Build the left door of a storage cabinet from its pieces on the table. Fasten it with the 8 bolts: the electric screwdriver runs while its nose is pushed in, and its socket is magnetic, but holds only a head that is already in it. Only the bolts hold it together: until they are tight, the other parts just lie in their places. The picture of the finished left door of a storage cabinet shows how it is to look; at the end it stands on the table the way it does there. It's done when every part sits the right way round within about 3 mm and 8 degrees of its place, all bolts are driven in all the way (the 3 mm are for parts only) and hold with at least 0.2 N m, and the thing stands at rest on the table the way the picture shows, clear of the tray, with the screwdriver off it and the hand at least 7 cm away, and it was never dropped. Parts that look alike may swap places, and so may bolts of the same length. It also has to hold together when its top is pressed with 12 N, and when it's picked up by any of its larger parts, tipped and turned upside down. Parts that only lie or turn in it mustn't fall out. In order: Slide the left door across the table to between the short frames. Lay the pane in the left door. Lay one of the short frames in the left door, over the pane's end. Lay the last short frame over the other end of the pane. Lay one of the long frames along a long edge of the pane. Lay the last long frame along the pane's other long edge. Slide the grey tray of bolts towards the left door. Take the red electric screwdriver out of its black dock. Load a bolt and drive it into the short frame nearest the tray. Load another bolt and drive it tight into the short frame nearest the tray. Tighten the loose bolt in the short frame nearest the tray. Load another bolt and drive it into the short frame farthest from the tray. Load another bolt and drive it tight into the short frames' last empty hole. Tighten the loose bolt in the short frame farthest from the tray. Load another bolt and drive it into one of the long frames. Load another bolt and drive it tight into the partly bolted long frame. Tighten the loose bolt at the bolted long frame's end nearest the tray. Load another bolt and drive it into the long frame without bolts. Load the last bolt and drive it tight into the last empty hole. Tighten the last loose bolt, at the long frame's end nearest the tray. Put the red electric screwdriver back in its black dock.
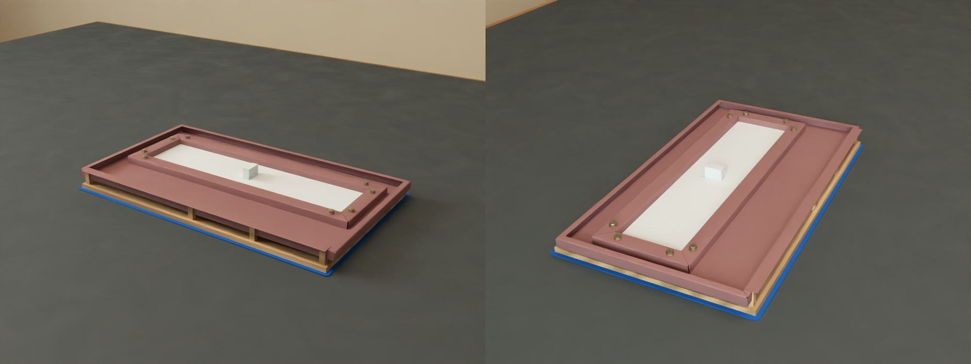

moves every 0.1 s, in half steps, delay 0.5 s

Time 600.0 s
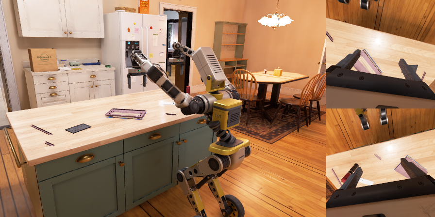C517 R522562682500600500423500436110e585540686 L453576634500600500423500436110e486543573

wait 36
L500498500
L500494500
R500502500e504490509 L500490500e500490500
Re507484514 L500486500
Re509482515 L500482500
Re509482515 L500478500e500478500
Re508478517 L500474500e500472500
Re510476519 L500470500e500468500
Re510474519 L500466500e500466500
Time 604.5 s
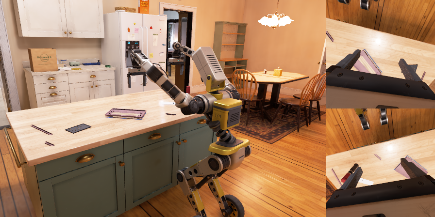C517 R522562682500600500423500436110e586538687 L453574634500600500423500436110e486541574

Re508472518 L500464500e500464500
Re507470520 L500462500e500460500
Re507468520 L500460500e500458500
Re508468518 L500458500e500458500
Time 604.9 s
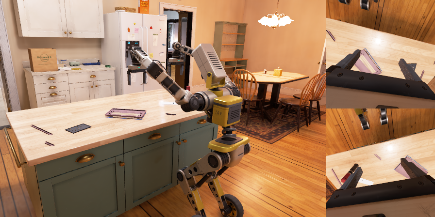C517 R522562682500600500423500436110e588534691 L453569634500600500423500436110e486535574

Re506468518 L500456500e498458500
Re504468517 L500456500e498456500
Re504468517 L500458500e500456500
Re502468515 L500458500e500456500
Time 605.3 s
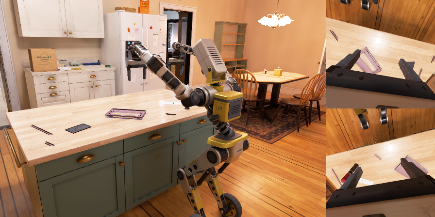C517 R522562682500600500423500436110e589529694 L453562634500600500423500436110e486529574

Re503470513 L500458500e500458500
Re501472513 L500460500e500460500
Re501474513 L500462500e500462500
Re499474510 L500464500e500464500
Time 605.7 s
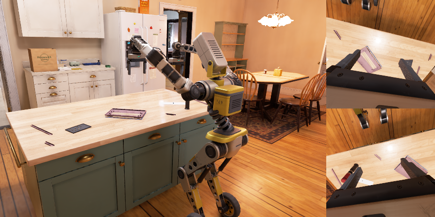C517 R522562682500600500423500436110e591522698 L453552634500600500423500436110e486519574

Re500476508 L500468500e500468500
Re500480508 L500472500e500470500
R500498500 L500476500
Re499486504 L500478500e500478500
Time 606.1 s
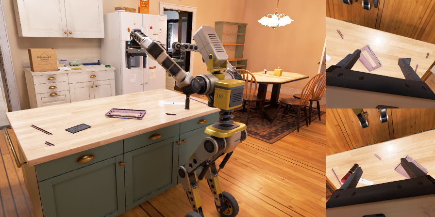C517 R522562682500600500423500436110e591515701 L453543634500600500423500436110e486510574

L500482500
R500498500 L500486500e499484498
L500492500
hold
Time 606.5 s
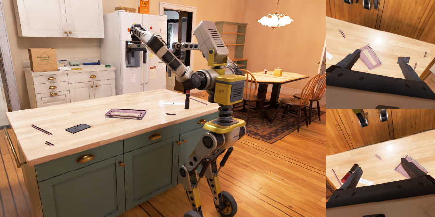C517 R522562682500600500423500436110e591510703 L453535634500600500423500436110e486502573

hold
hold
hold
hold
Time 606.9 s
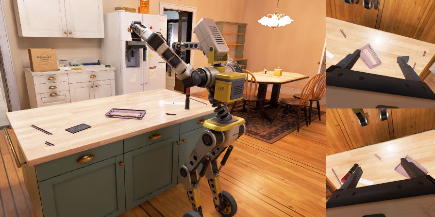C517 R522562682500600500423500436110e591508704 L453531634500600500423500436110e486499574

hold
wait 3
L498498500501502502500
L497496497503504503500
L497494497505504503500e505494487
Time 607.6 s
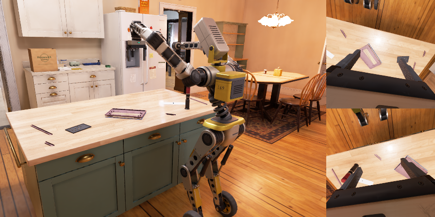C517 R522562682500600500423500436110e591507704 L453531634500600500423500436110e486498574

L497492497507504504500
L495490497509506506500e509494482
L493488496510510509500
L493486496512510509500e513496474
L493486494514510510500
L493484494514512512500e516496469
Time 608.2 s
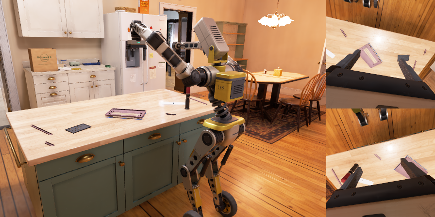C517 R522562682500600500423500436110e591507704 L453530634498600502421500438110e486498572

L491482494515514514500e519494468
L493480494517516515500e518498463
L492480492518516517500e518502461
L492478492518516517500e519504459
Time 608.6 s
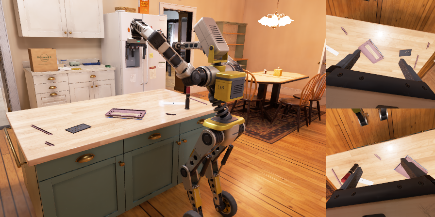C517 R522562682500600500423500436110e591507704 L452528633493599510418500443110e488497567

L494476492518518519500e519506457
L494476492519520521500e520508454
L494476490521520522500e519514451
L495478488521522524500e517520451
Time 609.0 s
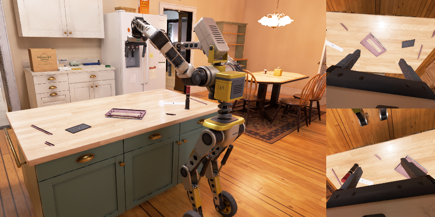C517 R522562682500600500423500436110e591507704 L450524632484596523412497452110e492496560

L493482488520522526500e515528450
L491488485520524528500e509538449
L489498485517528531500
L485518486512532534500e481570454
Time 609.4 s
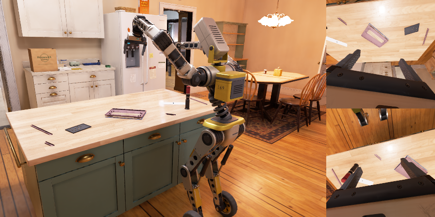C517 R522562682500600500423500436110e591507704 L448519630475588540407490464110e496498550

L482536491504532532500
L483546502499530529500e459584481
L487552511495530528500e452590496
L489554520495530528500e453588506
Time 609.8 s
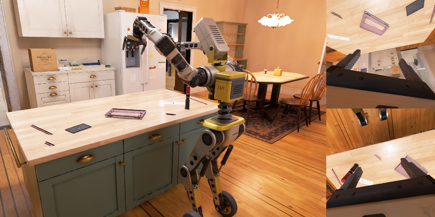C517 R522562682500600500423500436110e591507704 L447515627467575558405476478110e499504539

L493552527495528528500e454586517
L499548537494528530500e456586528
L504542549495530534500e457584539
L510534556497530536500e461582548
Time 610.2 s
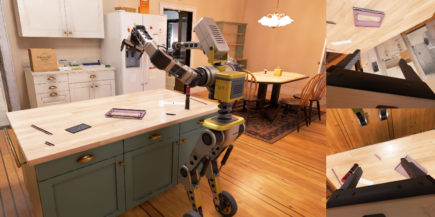C517 R522561682500600500423500436110e591507704 L444522625466563570411454499110e492521531

L517524562499530537500e462578558
L523512572502528542500e466576570
L524494585508526550500e469568581
L517464593516520560500e472552584
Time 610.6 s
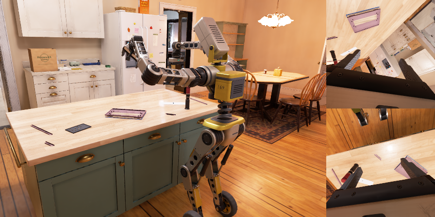C517 R522562682500600500423500436110e591507704 L442533632469559575426436520110e482541535

L505430592526510567500
L494400579536500569500e484504554
L491386560540496570500e489480526
L500386539538496570500e494472509
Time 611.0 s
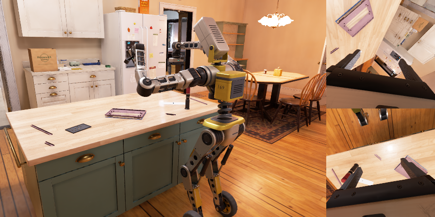C517 R522562682500600500423500436110e590507704 L446538646471550581455418535110e474558548

L514398526534500567500e497472497
L530414520530506568500e499472489
L542434515524512568500e500474485
L557452513516516568500e500474484
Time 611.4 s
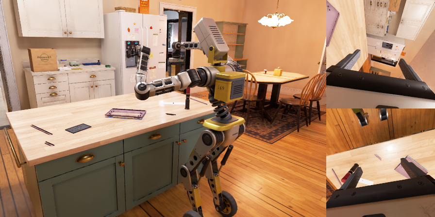C517 R522562682500600500423500436110e591507704 L447524665461518590503402521110e469565565

L567476511508518566500e502474486
L576498511501522566500
L579524512495524567500
L580548510489526565500e503480486
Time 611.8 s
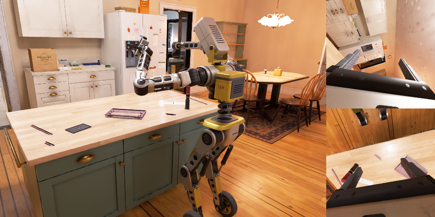C517 R522562682500600500423500436110e590507704 L451502673464473589553415496110e467559566

L577568505484528562500
L574588502476528562500
L569600497472528561500
L563612489470530560500
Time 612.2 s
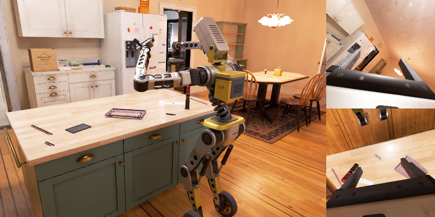C517 R522561682500600500423500436110e590506704 L466496676496456590586453480110e467553563

L554618481468530560500
L542620474464530559500e500480498
L532620465463530556500
L521618458463528555500e501478502
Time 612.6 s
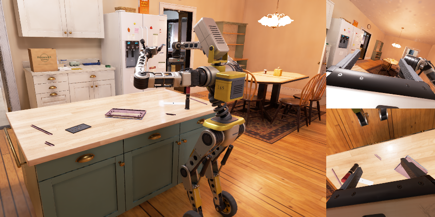C517 R522562682500600500423500436110e591507704 L483510677533474591593495465110e468549560

L508612453463526555500
L495598447464526553500e501478504
L484590442465524549500
L474578442465520547500e501480502
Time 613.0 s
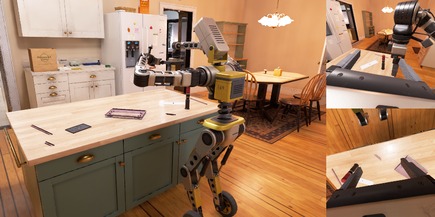C517 R522561682500600500423500436110e590506704 L495536673555517582578524443110e468546559

L467566442466518545500
L463554443467516541500e503478505
L458544446470512538500
L457532450473510534500e501484502
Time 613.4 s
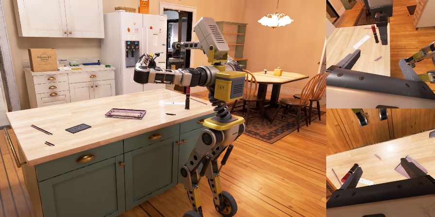C517 R522562682500600500423500436110e591507704 L497560663554560560552532421110e469542559

L459524452474508530500
L462518455477508527500e503484503
L467514460478506521500
L471506468483504518500
